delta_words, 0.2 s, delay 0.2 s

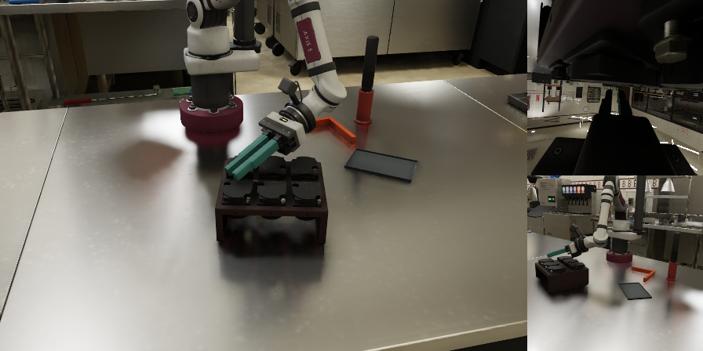R -45 418 726, -70 36 -61, 66 0 -76, 10. Camera 531, 0 51 86, 100 -1 0

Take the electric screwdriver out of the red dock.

R right 59 up 21 away 55 tipaway 10 cw 5 tipright 8 open 57
